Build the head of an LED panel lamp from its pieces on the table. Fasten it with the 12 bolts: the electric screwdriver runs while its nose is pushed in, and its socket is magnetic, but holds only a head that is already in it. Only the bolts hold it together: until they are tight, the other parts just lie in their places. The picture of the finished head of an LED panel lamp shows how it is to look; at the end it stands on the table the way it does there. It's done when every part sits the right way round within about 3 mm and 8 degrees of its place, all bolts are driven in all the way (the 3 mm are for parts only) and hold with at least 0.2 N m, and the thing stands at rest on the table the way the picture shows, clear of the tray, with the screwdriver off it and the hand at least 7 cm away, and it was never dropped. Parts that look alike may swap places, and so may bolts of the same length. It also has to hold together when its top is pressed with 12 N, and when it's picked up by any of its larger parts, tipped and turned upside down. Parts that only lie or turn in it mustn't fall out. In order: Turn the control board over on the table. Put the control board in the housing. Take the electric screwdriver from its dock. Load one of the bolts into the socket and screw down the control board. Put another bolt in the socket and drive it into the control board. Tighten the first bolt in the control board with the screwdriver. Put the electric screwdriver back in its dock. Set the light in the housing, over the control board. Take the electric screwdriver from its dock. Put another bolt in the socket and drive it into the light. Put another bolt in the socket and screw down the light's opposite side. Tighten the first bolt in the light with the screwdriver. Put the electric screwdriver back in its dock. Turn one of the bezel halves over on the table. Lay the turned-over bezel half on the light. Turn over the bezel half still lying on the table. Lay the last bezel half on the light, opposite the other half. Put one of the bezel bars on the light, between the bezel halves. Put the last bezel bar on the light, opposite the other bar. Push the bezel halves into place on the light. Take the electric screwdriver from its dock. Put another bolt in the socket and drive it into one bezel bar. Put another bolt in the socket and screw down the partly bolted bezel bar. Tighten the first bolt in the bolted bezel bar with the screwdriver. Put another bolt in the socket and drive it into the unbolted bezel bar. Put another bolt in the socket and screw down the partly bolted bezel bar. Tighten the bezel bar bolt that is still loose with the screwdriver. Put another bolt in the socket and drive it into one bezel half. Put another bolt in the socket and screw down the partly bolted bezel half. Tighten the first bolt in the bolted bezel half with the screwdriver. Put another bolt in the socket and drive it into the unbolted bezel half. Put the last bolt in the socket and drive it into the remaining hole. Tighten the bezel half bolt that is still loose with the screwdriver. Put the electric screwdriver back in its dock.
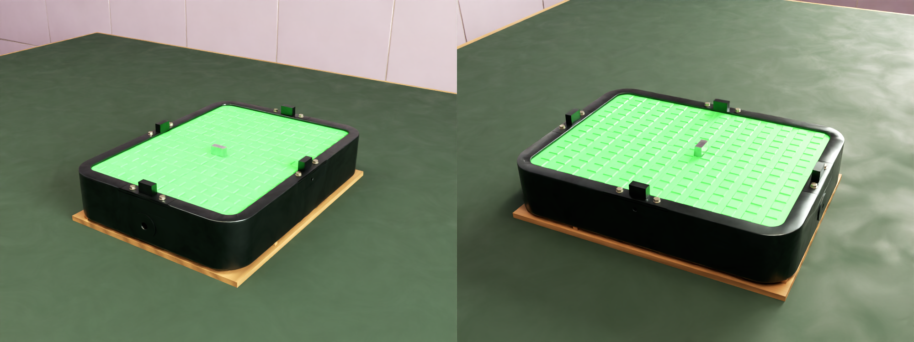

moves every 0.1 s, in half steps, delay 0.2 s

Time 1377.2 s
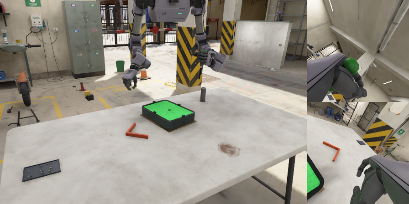C522 R453622607501600496439497421015t516526608i523567609m505543571r489540563l473537557e453559707 L562563639403475508495548587004t515480627i519466616m505456578r489460576l473463573e590562728

R461546509502536500500t500501500i500499500 L484474480483516502500
R461546509502536499500t501504499i500497499m500500499r500500499l500500499 L484474480484518500500
R463544509502536499500t501505499i500496499m500500497r500500497l500500497 L485474478484518500500
R463544509502536500500i500497499 L485474476483516502500
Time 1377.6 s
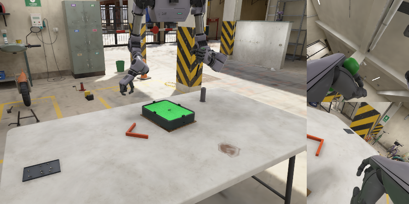C522 R445632609500600497420499440015t515525608i523568610m505543574r489540566l473538559e452560702 L559557635406475523504559581004t515480627i519466616m505456578r489460576l473463573e587563716

R462546511502538500500m500500497r500500497l500500498 L487474476483516502500i500500501
R463546509502538499500t500502499i500498499m500500497r500500497l500500498 L487474478482516500500
R465544508502536499500m500500497r500500497l500500498 L486476480484516500500i500501499
R468538507502532500500t500502500i500498500m500500497r500500497l500500498 L486478480485516501500i500502498
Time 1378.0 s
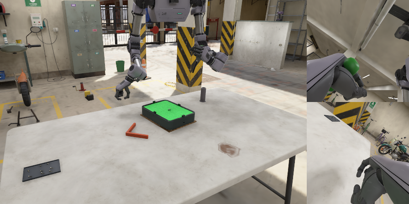C522 R437641611501600499406500465009t516530607i522564609m505544570r489540562l473538556e452561695 L556552631410477537512568572005t515480627i519465617m505456578r489460576l473463573e585562704

R474528506502524500500i500498500m500500497r500501498l500501498 L489482485487512501500
R483520504502516500500t500502500i500498500m500500497 L492488490490508500500i500499500
R489512503500510500500t500502500i500498500m500501498r500501499l500501499 L495492495
Rt500502500i500498500r500501499l500501499 L499496496496502499500
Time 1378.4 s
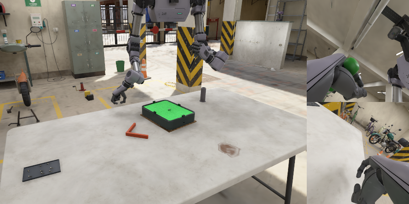C522 R430649613501600500401501485006t516532607i522562608m505544566r489540559l473538553e452562689 L553548628415480548518575563004t515480627i519466616m505456578r489460576l473463573e583560695

R500502502t500502500i500498500r500501499 Li500501500
Rt500502500i500498500r500501499
R500500500t500502500i500498500
Rt500502500i500498500
